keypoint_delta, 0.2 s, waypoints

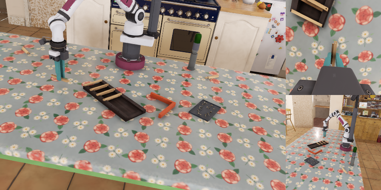R -307 590 1070, 2 100 1, -44 2 -90, 14. Camera 644, 6 51 86, 99 -12 0

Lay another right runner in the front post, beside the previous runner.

R540500471493500497508499501
